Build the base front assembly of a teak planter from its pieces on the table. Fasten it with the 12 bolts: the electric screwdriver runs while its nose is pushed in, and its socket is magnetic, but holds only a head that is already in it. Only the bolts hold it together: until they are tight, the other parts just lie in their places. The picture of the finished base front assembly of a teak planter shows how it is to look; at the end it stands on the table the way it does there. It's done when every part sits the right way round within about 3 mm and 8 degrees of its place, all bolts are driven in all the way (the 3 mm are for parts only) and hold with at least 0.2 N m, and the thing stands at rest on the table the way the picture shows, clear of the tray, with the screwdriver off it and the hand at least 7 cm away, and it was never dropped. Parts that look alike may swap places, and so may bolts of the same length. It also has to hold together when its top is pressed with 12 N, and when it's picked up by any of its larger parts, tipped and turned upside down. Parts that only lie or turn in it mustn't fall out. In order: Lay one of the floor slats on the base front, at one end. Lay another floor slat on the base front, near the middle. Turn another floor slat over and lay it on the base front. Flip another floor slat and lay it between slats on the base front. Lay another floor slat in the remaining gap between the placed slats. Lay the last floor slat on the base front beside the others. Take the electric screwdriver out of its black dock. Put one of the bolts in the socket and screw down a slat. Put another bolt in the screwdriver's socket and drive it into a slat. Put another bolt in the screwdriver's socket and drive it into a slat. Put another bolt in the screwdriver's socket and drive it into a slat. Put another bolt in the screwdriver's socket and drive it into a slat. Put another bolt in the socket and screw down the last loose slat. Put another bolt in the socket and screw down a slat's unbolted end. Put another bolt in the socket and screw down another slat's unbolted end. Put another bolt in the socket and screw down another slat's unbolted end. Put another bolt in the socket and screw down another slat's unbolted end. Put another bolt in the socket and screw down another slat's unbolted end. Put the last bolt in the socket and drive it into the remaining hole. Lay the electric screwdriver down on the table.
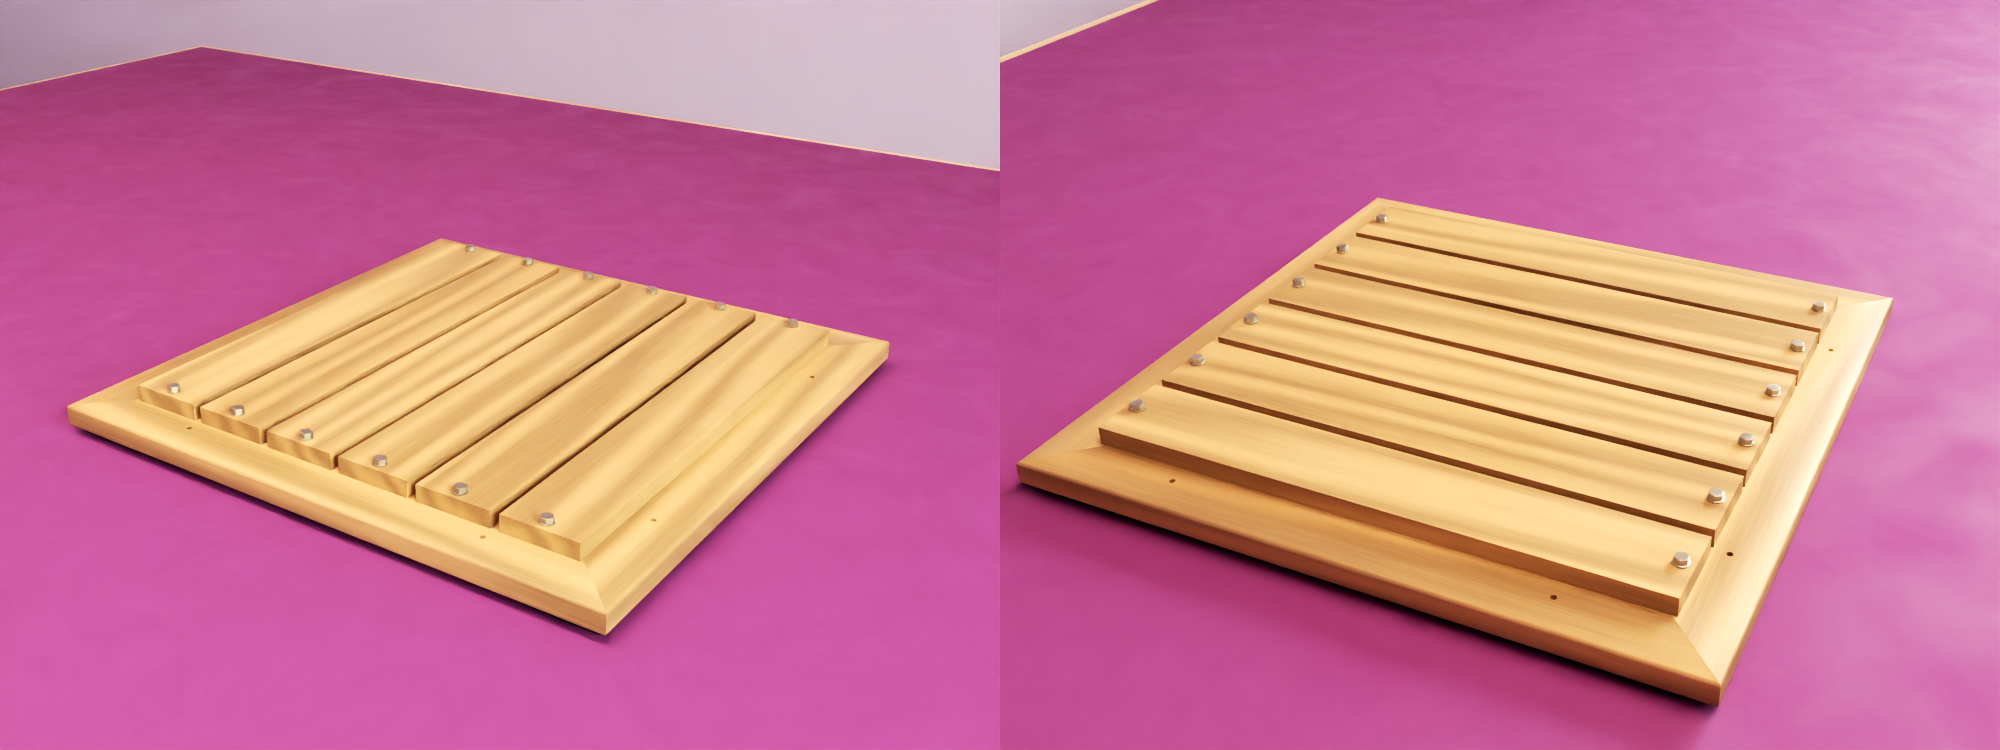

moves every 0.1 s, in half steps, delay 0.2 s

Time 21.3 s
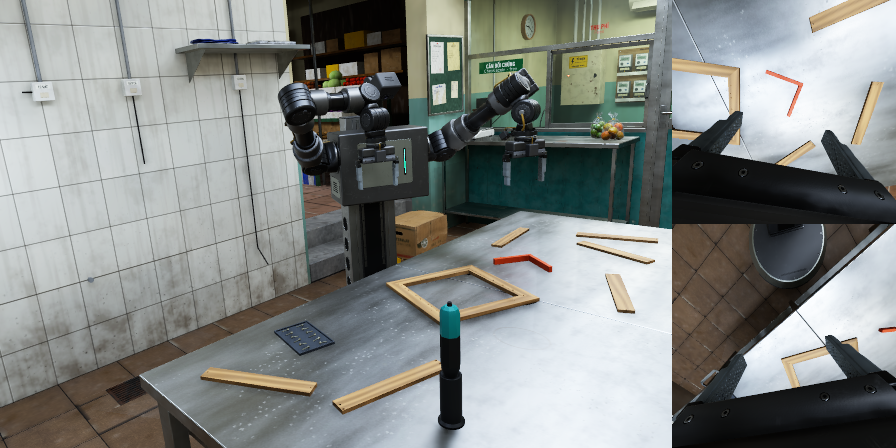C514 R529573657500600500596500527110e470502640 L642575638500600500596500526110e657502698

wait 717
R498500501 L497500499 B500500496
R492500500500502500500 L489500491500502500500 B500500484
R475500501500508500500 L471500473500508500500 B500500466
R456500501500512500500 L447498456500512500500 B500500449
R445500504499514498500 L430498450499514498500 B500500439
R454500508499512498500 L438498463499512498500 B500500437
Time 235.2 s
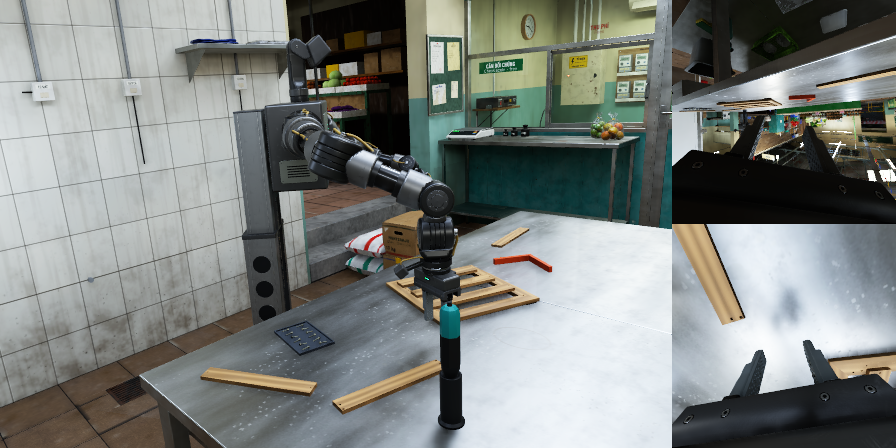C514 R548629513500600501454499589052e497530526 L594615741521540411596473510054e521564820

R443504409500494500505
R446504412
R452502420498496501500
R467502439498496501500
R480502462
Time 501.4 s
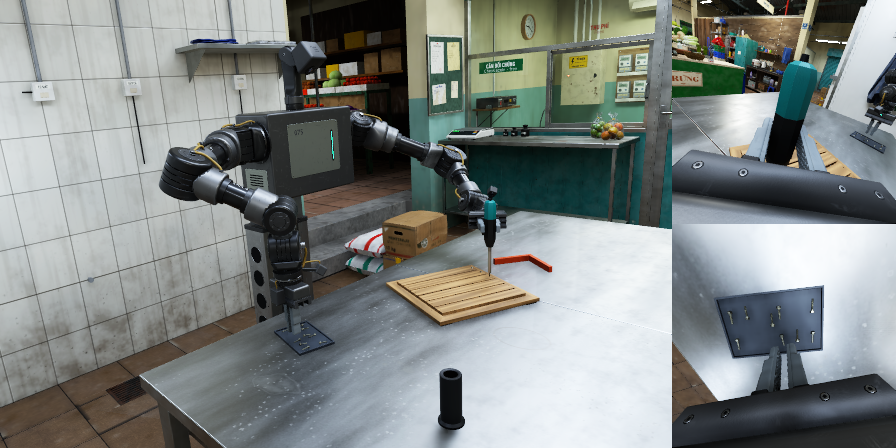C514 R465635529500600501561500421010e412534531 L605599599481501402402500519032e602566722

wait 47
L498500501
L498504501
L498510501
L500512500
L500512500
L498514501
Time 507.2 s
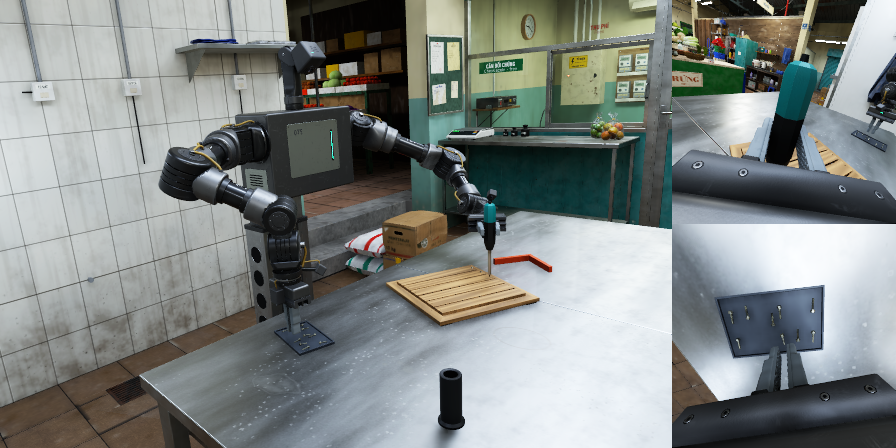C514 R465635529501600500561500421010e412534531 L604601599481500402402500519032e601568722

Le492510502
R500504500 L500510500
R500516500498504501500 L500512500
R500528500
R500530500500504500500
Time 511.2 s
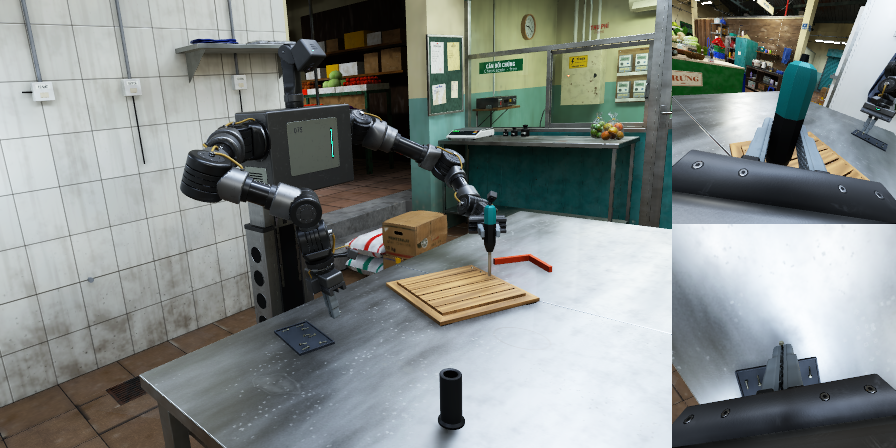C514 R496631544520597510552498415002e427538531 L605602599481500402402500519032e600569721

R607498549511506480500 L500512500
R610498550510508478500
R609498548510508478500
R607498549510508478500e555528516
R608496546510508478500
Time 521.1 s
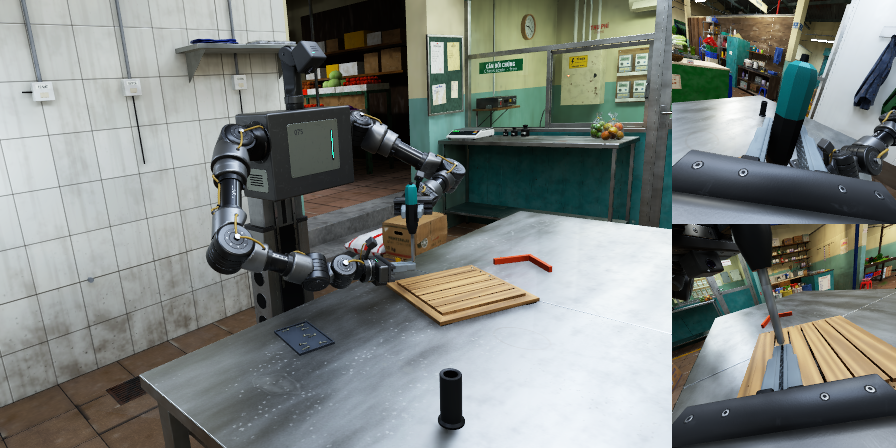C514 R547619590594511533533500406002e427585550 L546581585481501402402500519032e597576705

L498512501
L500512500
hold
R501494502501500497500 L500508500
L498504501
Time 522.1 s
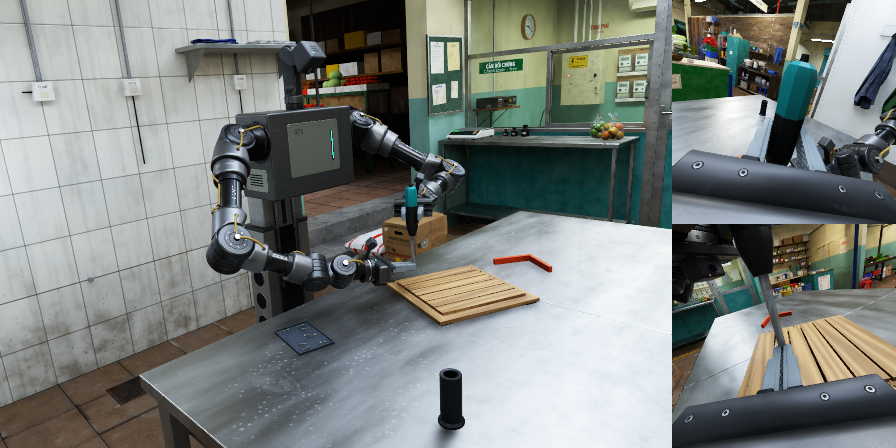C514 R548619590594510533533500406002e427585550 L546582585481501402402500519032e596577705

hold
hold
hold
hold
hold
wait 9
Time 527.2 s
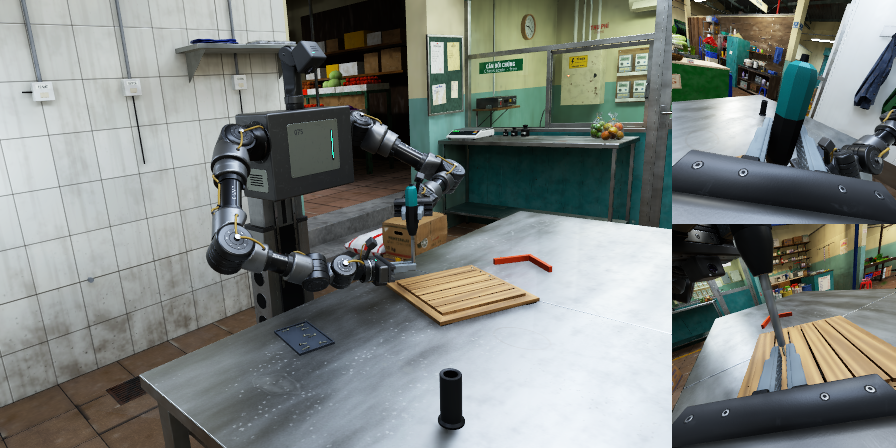C514 R548619590594510533533500406017e427586550 L546582585481501402402500519032e596577705

hold
hold
R489498497 L499492503
R472496492 L501482502
R449496482497500505500 L509480501
R429498474495500512500 L517486501
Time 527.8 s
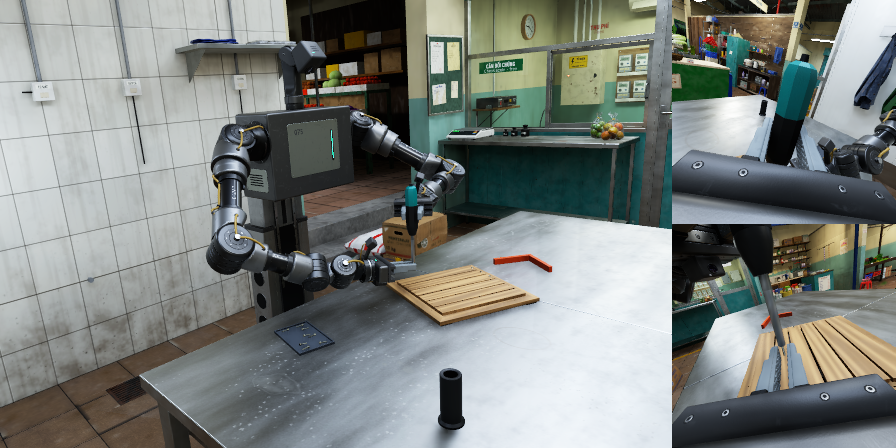C514 R547619590594510533533500406011e426585550 L546581585481501402402500519032e596576705

R415502463491498524500 L534496502
R409510455484496536500 L551504503
R405512450481496546500 L566510505
R399514450480496550500e445398463 L579514505
R396514446479496553500 L583514506
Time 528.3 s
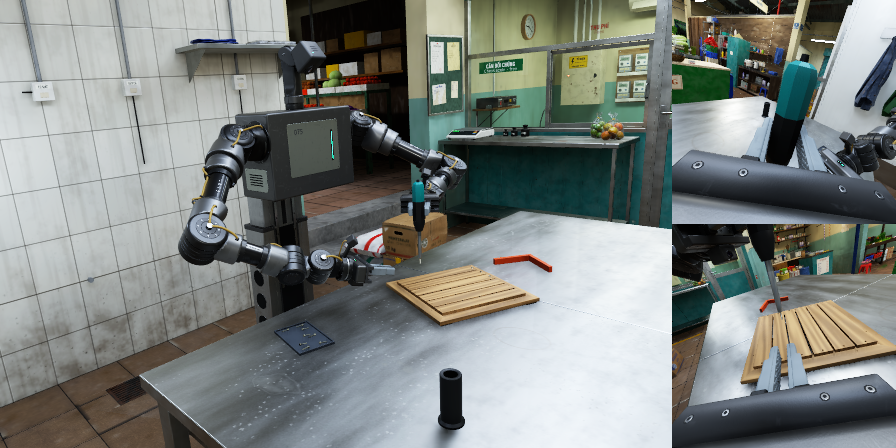C514 R527620581590531532534499406011e408569541 L554580585481501402402500519032e599572709

R396514446479496553500 L583516506
R396514446479496553500 L581516506
R392512443479496553500 L583516506e509480514
R390510442479496553500 L581514506499498498500
R390510442479496553500 L581514506
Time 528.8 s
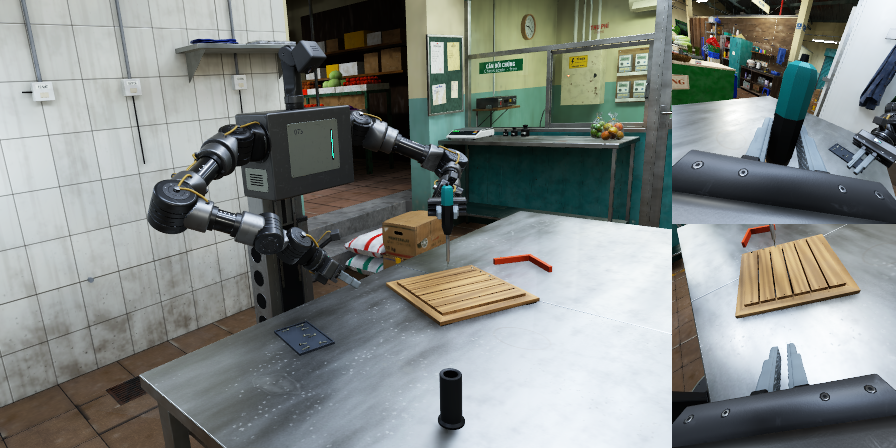C514 R503623569569568526537498407011e399551536 L573584587481501402402500519032e601568714

R390510442479496553500 L581514506
R390510442479496553500e517456488 L585516505
R393508445480496552500 L581518504e502496493
R399506445480496550500 L576518504
R417510454483498541500 L561516502
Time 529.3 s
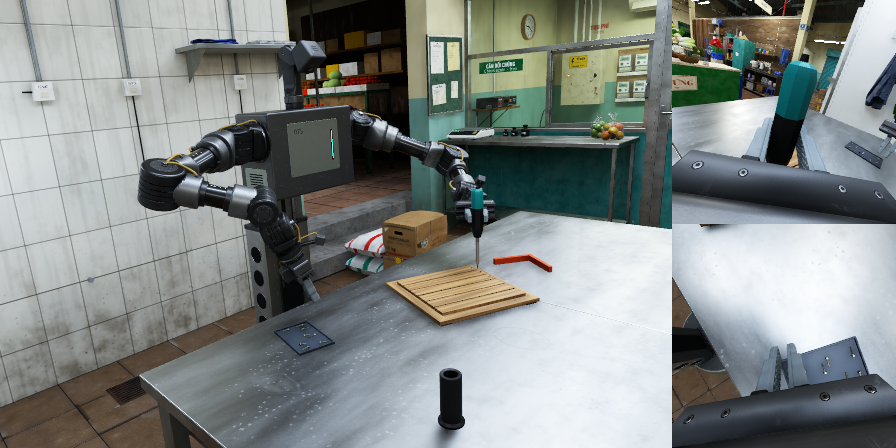C514 R472627553527596511541498409011e398536534 L597589588481501402402500519032e603565716

R438526469487498531500 L539526503
R465534481 L519524500
R487540491496498508500 L506524500
R497530499499500503500 L501518502
R500514500
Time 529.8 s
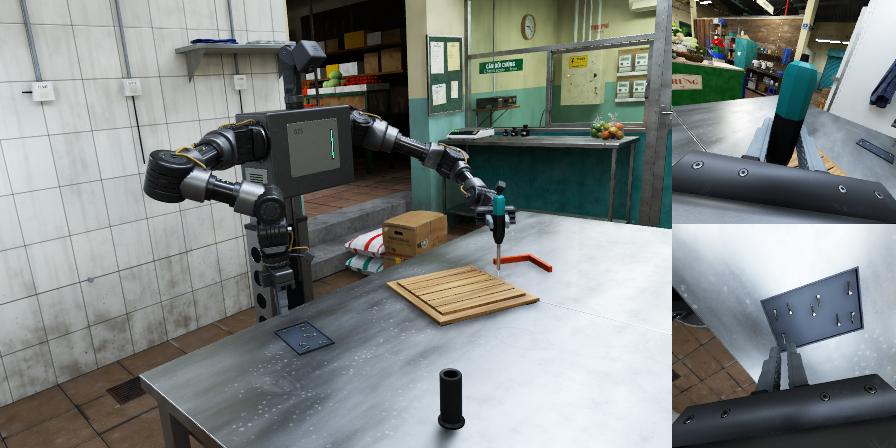C514 R456632545501600501543500410011e402536533 L608595589481501402402500519032e602567713

hold
hold
hold
hold
hold
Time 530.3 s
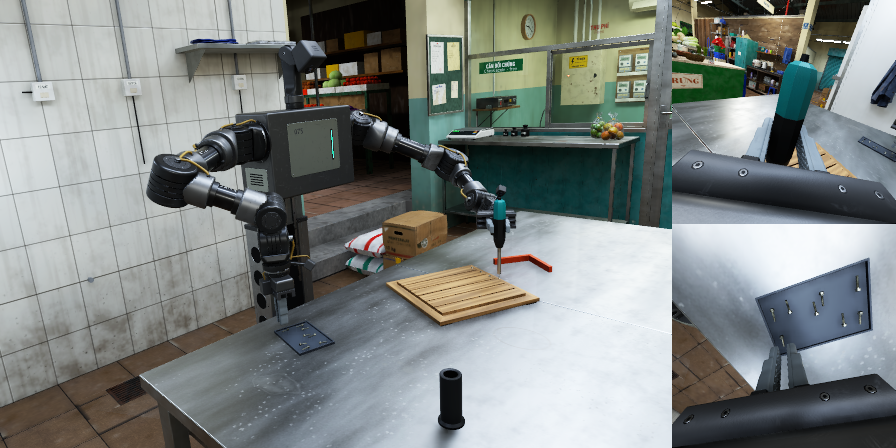C514 R456635545500600500543500410011e403537533 L608596589481501402402500519032e601567713

hold
hold
hold
hold
hold
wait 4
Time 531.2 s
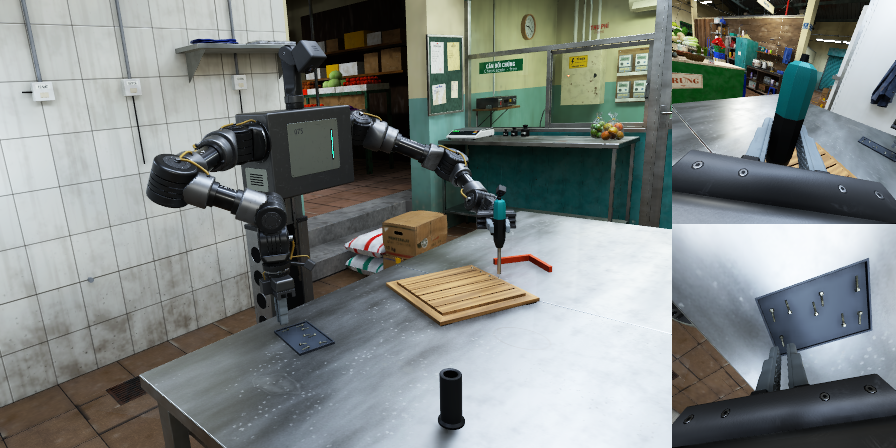C514 R456635545500600500543500410011e403537533 L608596589481501402402500519032e602567713

hold
hold
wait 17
L500498500
hold
L498500501
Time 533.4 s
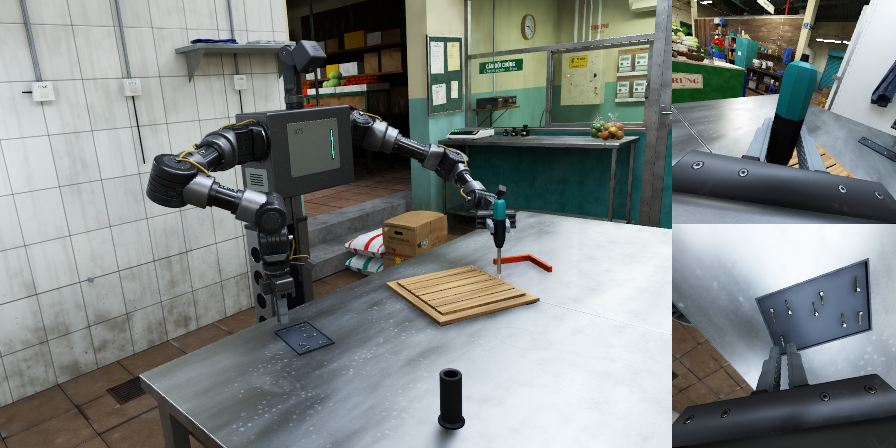C514 R456635545500600500543500410011e403537533 L608596589481501402402500519032e601567713

L498502501
L498504501
L500504500
L500504500
L499504503
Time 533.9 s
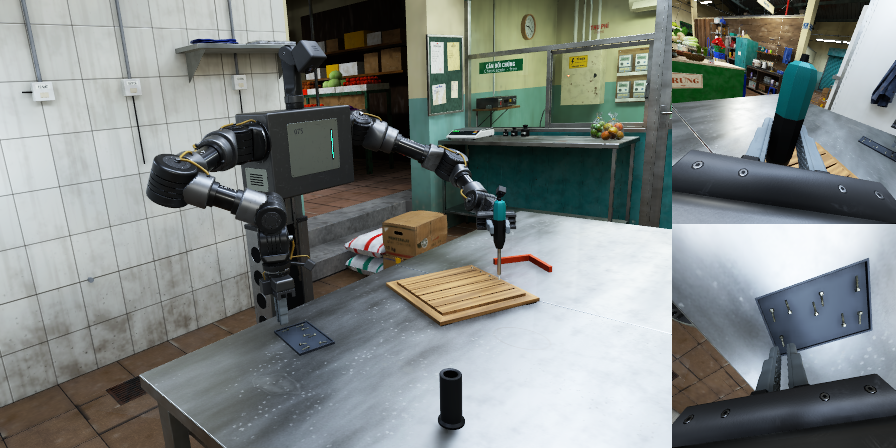C514 R456635545500600500543500410011e403537533 L608597589481501402402501519032e601568713

L499502503
hold
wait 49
L500500500
L500506500
L500512500
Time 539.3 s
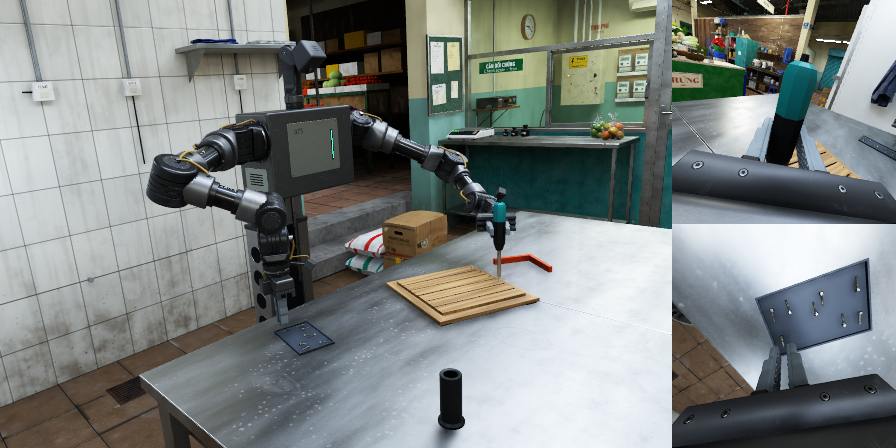C514 R456635545500600500543500410011e403537533 L608598589481501402402500519032e601569713

L498514501
L498512501
L499514503
L500514500
L500512500
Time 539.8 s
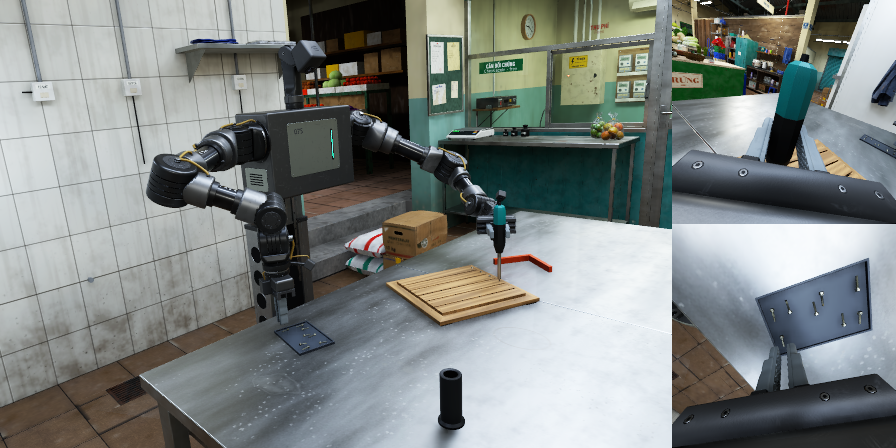C514 R456635545500600500543500410011e403537533 L608600589481500402402501519032e600570712

hold
hold
hold
hold
R502502499500498500504 L500510500
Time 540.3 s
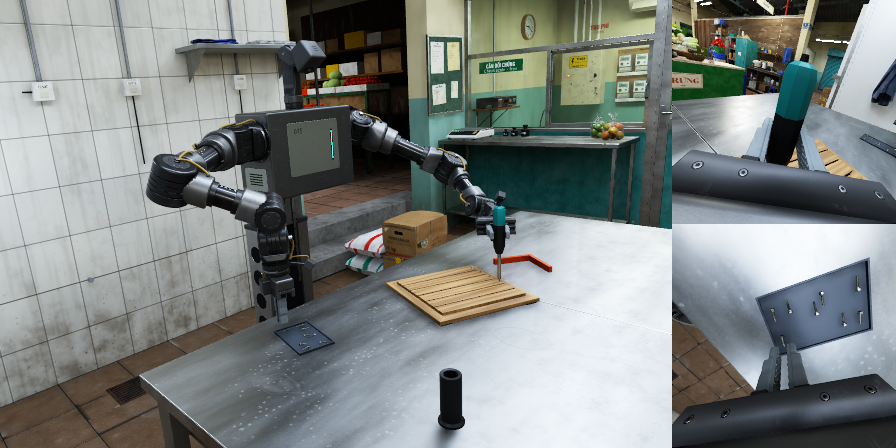C514 R456635545500600500543500410011e403537533 L608601589481500402402501519032e600570712

R503508501500492500500 L500512500
R505518503500488500503
R506524500500484500500
R504522501500488500500
R503518501 L500512500
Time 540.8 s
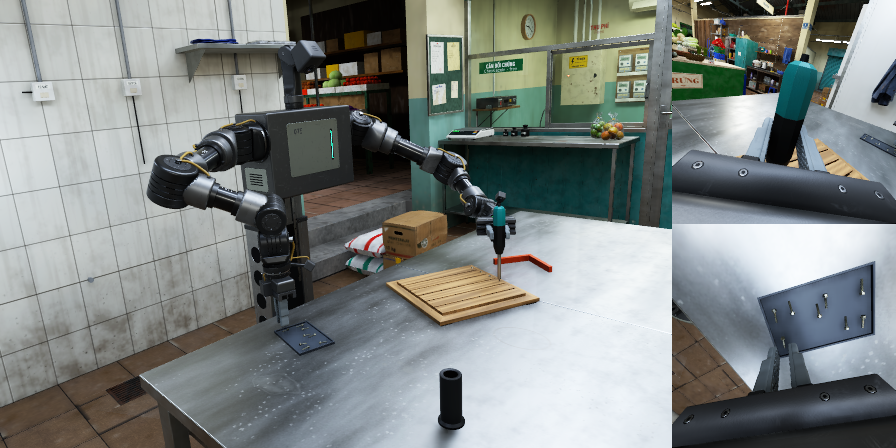C514 R457637545501600500547500412015e404538533 L608601589481500402402501519032e600571712

R502512499500498500500
R501506497
R503502495
R504500492
R504500492
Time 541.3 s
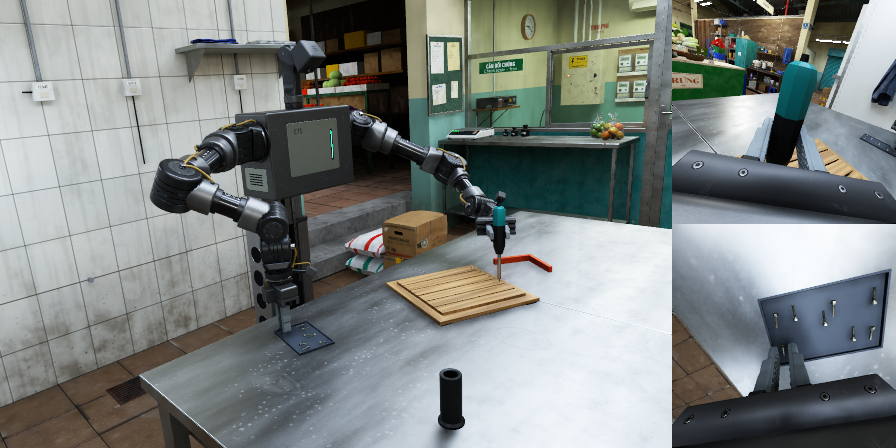C514 R457641545501600500552500415014e405541533 L608601589481500402402501519032e600571712

R504500492
R503500491
R504500492
R503500495
R503500497
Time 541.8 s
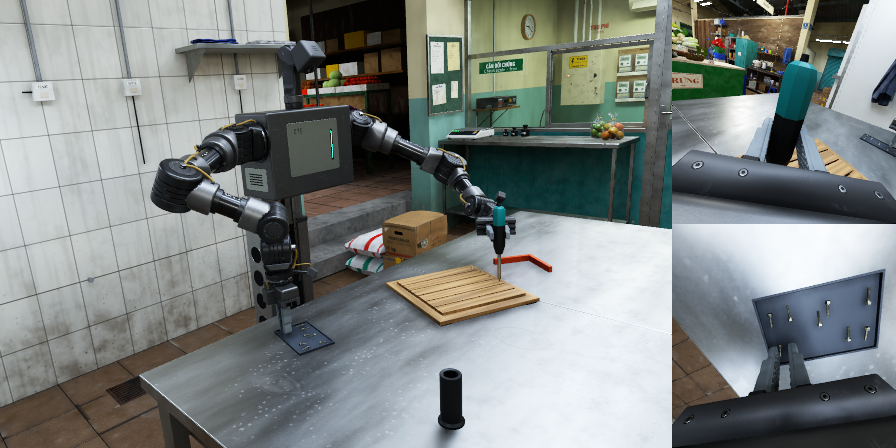C514 R458641543501600500552500415014e406540533 L608601589481500402402501519032e600571712

R497500499
R490498503
R487500504
R492502500
R497506499
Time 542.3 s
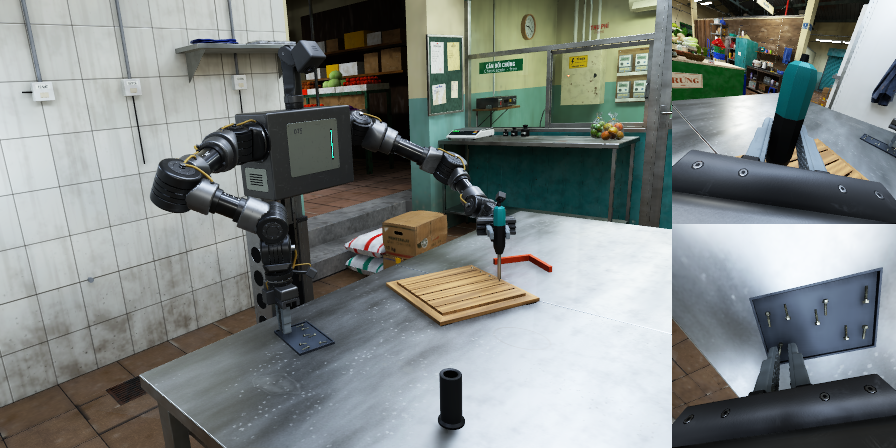C514 R457640543501600500553500415014e404540533 L608601589481500402402501519032e600571712

R502510499
R502510499
hold
hold
hold
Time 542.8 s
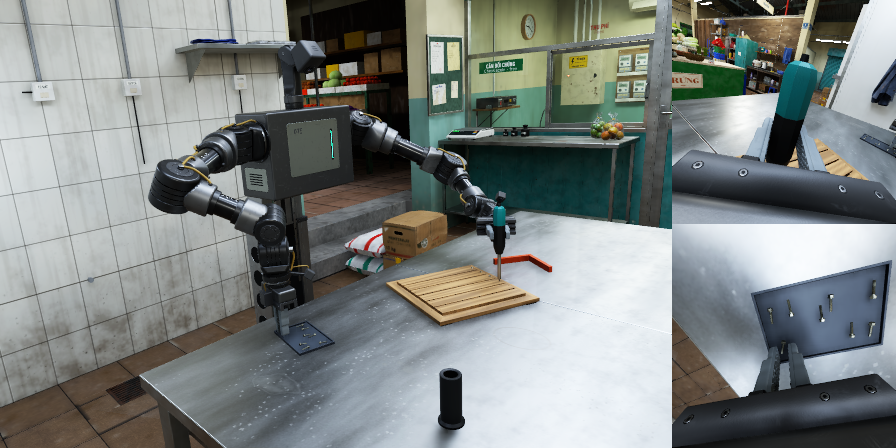C514 R456642543500600500552500415014e404541533 L608601589481500402402501519032e600571712

hold
R500502500500500500496
hold
R500502500500500500496
R501502497500500500497
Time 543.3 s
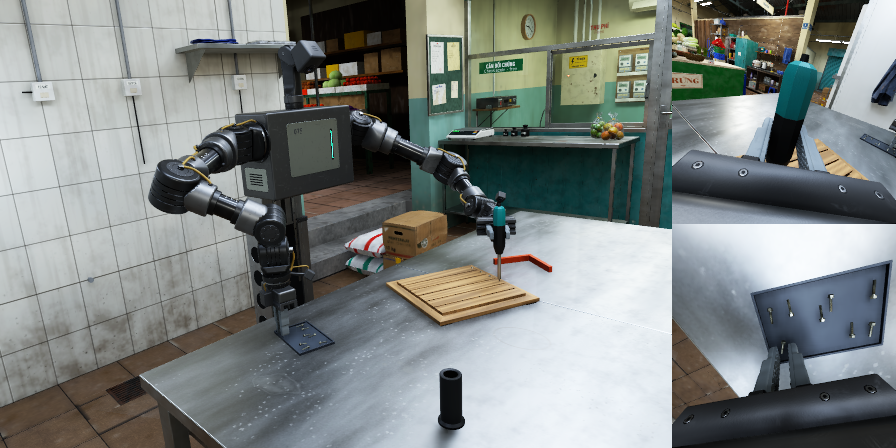C514 R456642543501600500552500415014e404541533 L608601589481500402402501519032e600571712

hold
R501502497500500500497
hold
hold
R502502499500500500505
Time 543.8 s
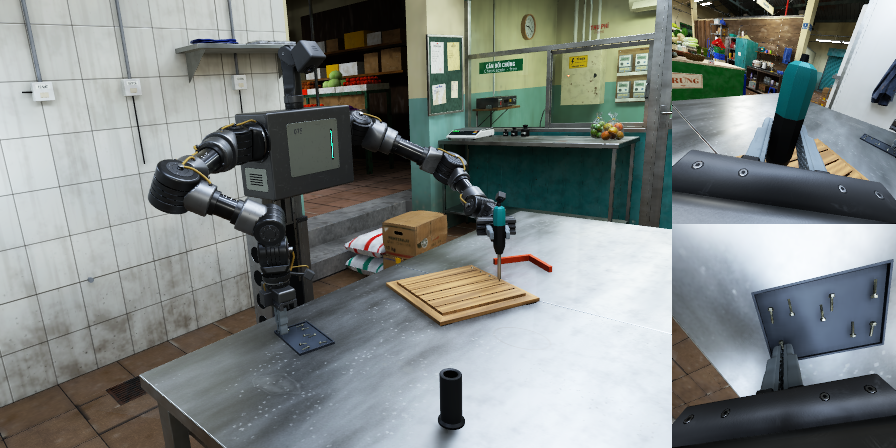C514 R456642544500600500552500415002e404541533 L608601589481500402402501519032e600571712

hold
hold
hold
R502502499
hold
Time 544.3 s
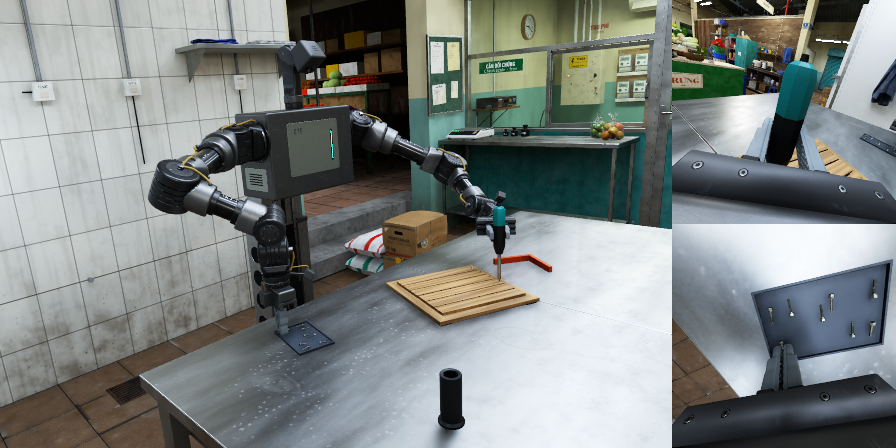C514 R456642543501600500552500415002e404541533 L608601589481500402402501519032e600571712

hold
hold
hold
hold
hold
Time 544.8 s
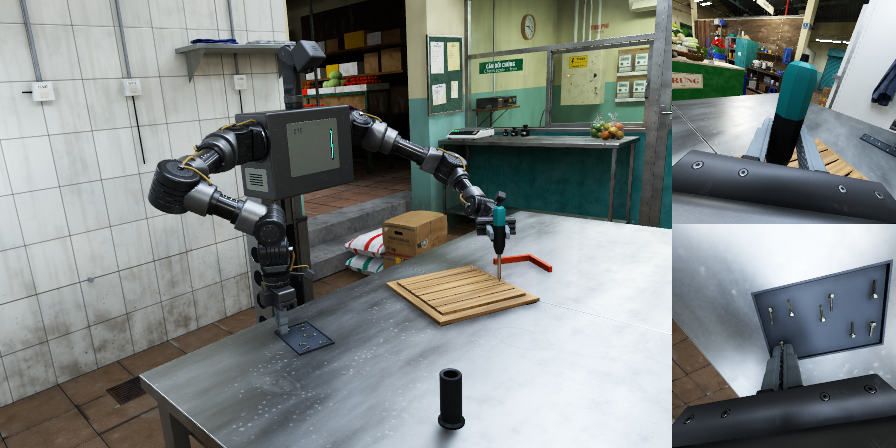C514 R456642544501600500552500415002e404541533 L608601589481500402402501519032e600571712

R502500499
R502486499
R502468499
R511454503
R523452507503500497500
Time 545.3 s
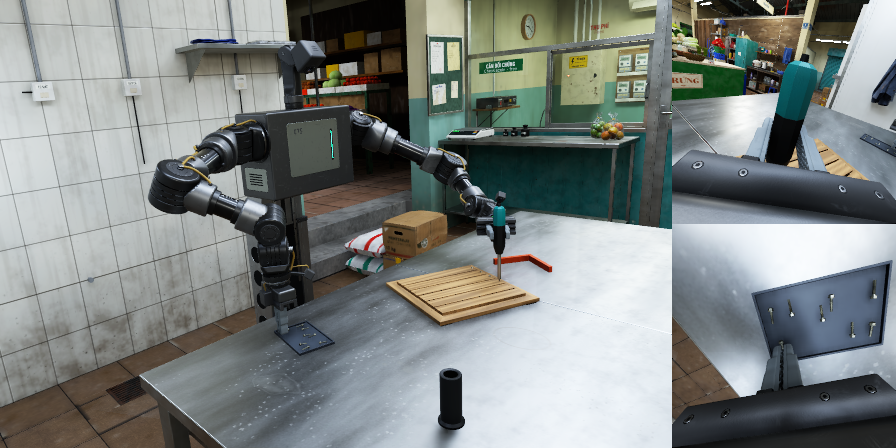C514 R456640543501600500552500415002e403540533 L608601589481500402402501519032e600571712

R550468518504502492500
R573484528507504487500
R593494536508504485500
R600498540509504482500
R605500541511504480500
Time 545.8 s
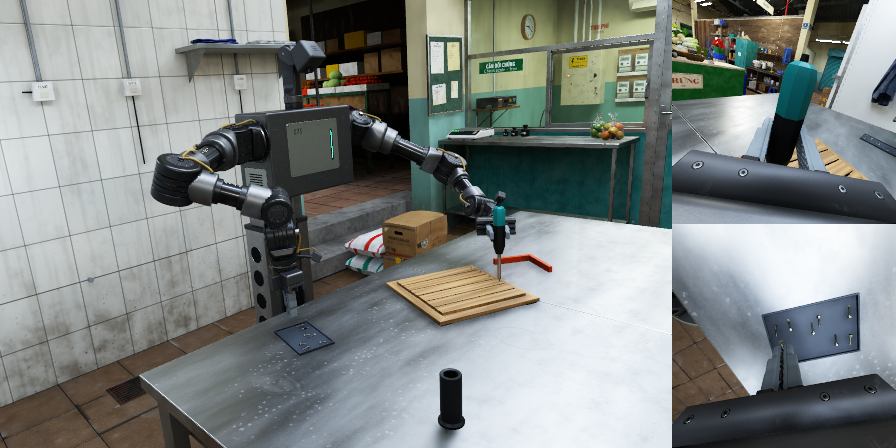C514 R467632548507600503551499414002e410538532 L608601589481500402402501519032e600571712

R605498541510506478500e552516499
R601498542511506480500
R601498542509506481500
R605498543509504481500
R607498542508504479500
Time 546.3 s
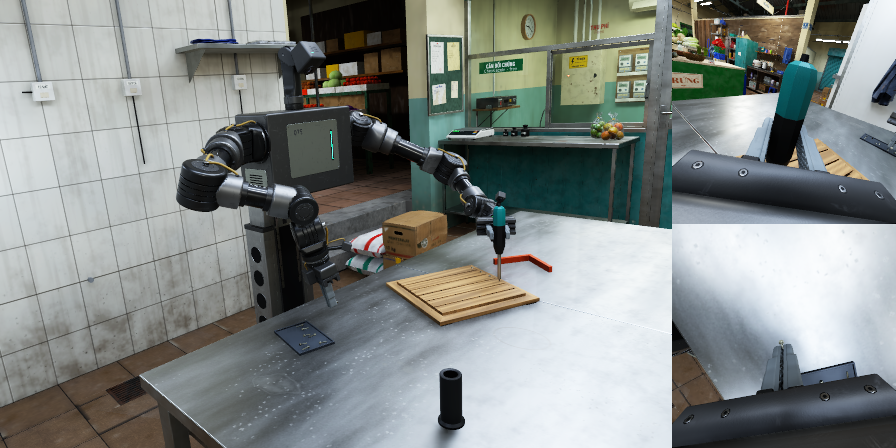C514 R493631559524596511547499412002e424543531 L608601589482500402402501519032e600571712

R604496539510506478500
R602496540511506480500
R602496540509504481500e557524516
R605498541509504481500
R605496543508506479500
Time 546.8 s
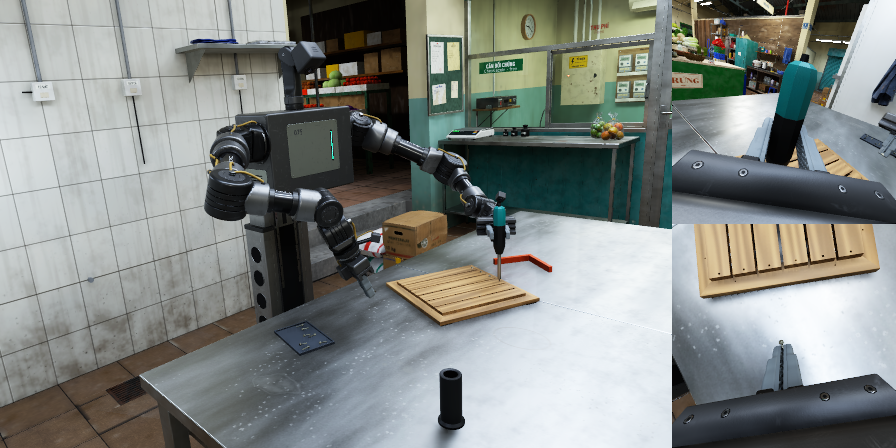C514 R520630570541590517542498409002e439550534 L608601589482500402402501519032e600571712

R605496541508506479500
R605496541509506481500
R604496539509506481500
R603496542509506481500
R602496540508504479500
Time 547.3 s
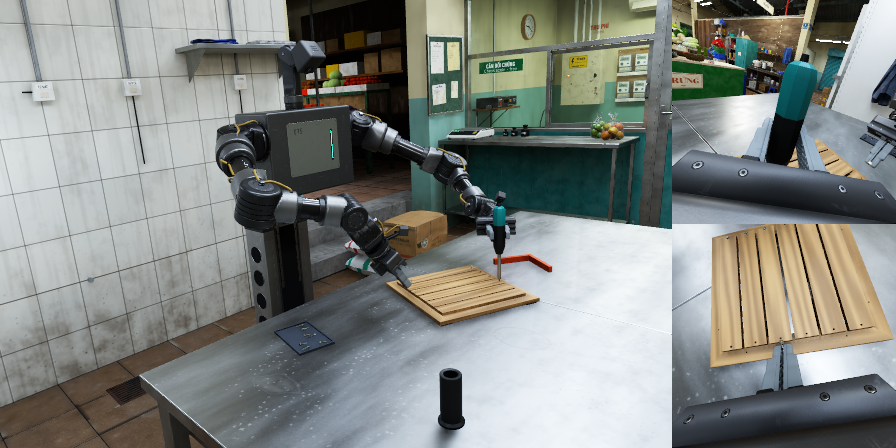C514 R547629581556580522538499408002e454558541 L608601589481500402402501519032e600571712

R602496540508504479500
R597500537509506481500
R580506530508506485500
R556516520505504488500
R530526510
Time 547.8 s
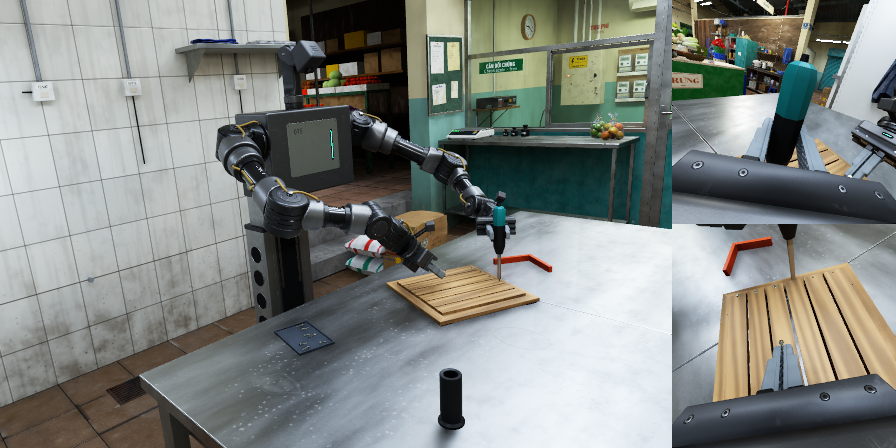C514 R572628591569567525534500406002e468567552 L608601589481500402402501519032e600571712

R511536501
R503532497
R501524497
R500512500
hold
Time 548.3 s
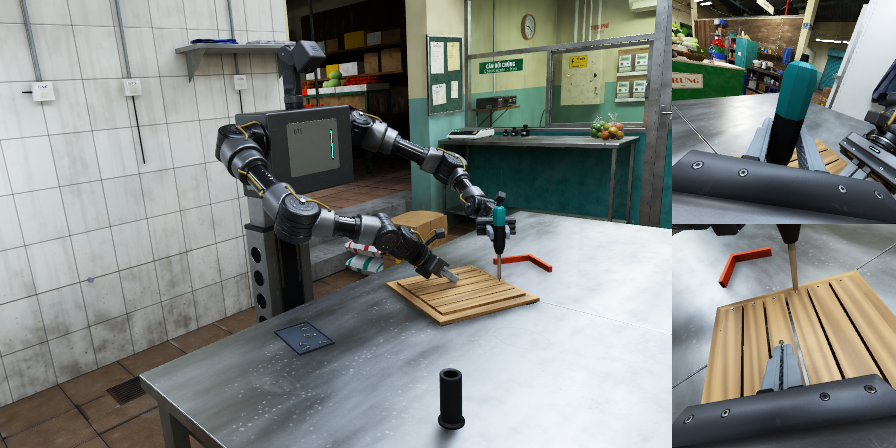C514 R578634593572564525533500406002e470571556 L608601589481500402402501519032e600571712

hold
hold
hold
L500510500
L500506500
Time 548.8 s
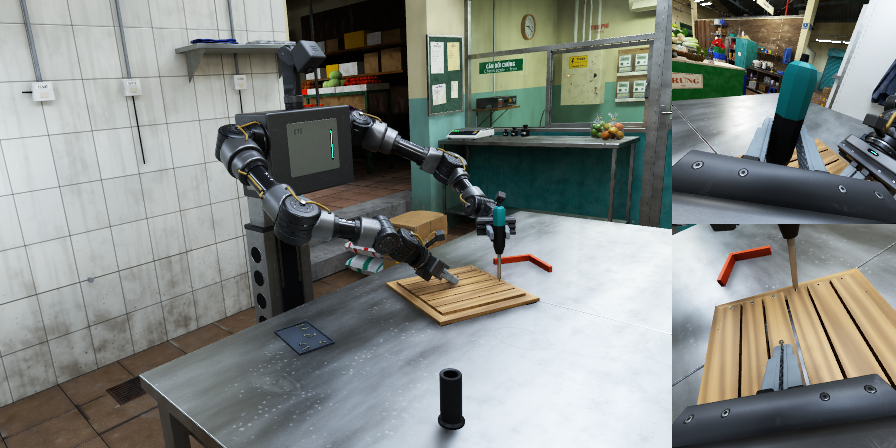C514 R578635593573564525533500405002e470572556 L608601589481500402402501519032e600571712

L500504500
L500502500
L500502500
hold
hold
